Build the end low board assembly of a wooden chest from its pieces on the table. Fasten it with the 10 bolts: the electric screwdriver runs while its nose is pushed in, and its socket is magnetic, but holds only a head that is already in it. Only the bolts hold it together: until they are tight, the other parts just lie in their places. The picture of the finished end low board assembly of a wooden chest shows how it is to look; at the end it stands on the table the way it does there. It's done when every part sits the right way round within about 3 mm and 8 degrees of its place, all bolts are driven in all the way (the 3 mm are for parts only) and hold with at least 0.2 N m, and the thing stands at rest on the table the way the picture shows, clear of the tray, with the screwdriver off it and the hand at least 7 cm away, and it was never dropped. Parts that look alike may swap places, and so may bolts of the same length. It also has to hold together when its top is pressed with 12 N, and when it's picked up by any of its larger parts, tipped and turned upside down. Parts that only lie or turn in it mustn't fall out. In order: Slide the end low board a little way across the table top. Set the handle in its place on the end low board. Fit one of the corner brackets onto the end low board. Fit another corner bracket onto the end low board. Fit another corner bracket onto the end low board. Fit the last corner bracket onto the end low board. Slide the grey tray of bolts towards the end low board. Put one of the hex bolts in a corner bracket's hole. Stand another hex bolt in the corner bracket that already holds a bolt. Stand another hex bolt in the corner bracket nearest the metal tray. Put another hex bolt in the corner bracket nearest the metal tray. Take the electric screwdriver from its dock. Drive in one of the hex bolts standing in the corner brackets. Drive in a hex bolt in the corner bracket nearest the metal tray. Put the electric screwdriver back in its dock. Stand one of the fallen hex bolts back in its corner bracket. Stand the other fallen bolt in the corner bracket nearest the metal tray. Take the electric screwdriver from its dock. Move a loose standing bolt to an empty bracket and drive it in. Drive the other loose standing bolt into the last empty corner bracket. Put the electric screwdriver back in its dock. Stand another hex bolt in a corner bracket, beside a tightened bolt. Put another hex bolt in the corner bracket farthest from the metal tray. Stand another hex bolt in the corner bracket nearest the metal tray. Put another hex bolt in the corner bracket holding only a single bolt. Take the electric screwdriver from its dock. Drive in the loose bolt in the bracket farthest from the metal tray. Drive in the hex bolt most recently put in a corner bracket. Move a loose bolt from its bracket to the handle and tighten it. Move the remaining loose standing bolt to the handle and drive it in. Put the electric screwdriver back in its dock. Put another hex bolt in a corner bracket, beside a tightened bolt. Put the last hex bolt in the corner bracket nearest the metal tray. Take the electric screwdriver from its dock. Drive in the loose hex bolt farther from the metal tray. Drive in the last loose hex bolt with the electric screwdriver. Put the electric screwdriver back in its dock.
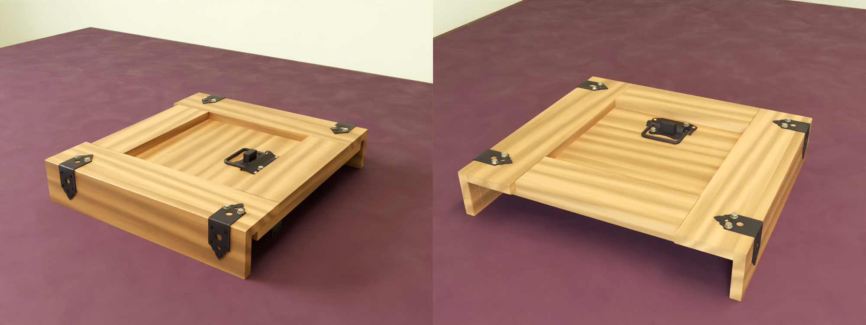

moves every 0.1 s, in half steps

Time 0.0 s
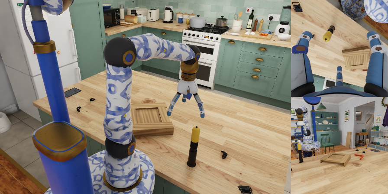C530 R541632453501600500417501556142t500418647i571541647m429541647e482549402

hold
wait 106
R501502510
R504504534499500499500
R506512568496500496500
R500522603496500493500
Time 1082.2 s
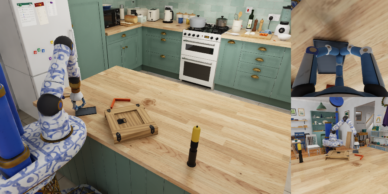C530 R376712584492600506510495599004t500490632i508505632m491505632e391580532

R512422492
R533428480500490500500
R558454468499474499500m504499498
R579478459499464496500
R589490455500460497500
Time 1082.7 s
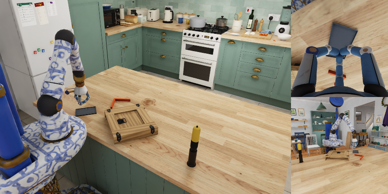C530 R389699576493600505490494599004t500490632i508505632m491505632e399569521

R591496454500462497500
R589498455499462496500
R589498455499462496500
R589498455500462494500
R591500454500462494500
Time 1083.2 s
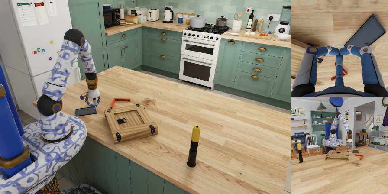C530 R410698565495600503459495591004t500490632i508505632m491505632e414567511

R591500454500462497500
R591500454500464497500
R591502454499462496500
R591502454499462496500
R590500452499462496500
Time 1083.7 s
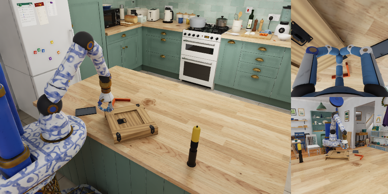C530 R436699550497600502427496569003t500490632i508505632m491505632e428567501

R590500450499462496500
R588500451500462497500
R588502451500462497500
R588502451499462496500
R587500452499464496500
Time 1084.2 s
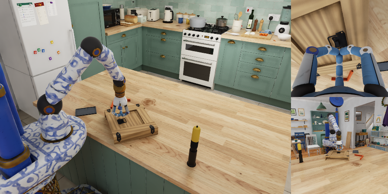C530 R459699535499600501408499539003t500490632i508505632m491505632e439570489

R587500452499464496500
R579506456499466496500
R562516467500474497500
R540526482499482499500i497499499
R519534494499492499500
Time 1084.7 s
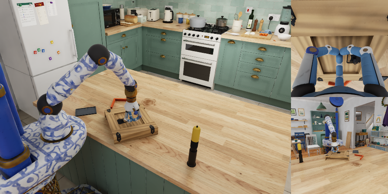C530 R476703526500600500401500515003t500490632i508505632m491505632e448577480

R504532499
R500524500
R499518501
R501512501
R501506501
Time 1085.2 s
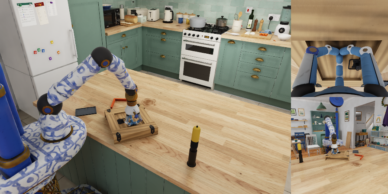C530 R476709526501600500401501516003t500490632i508504632m492505632e451580483

R500502500i497500498
hold
hold
hold
Ri497499498
